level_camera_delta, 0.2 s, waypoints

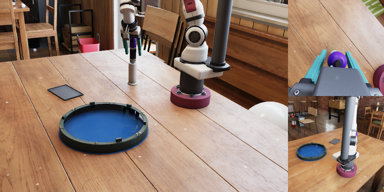R -37 430 1455, 11 91 41, 97 0 -26, 52. Camera 585, 1 41 91, 100 -3 0

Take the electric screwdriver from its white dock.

R500500500500500500460
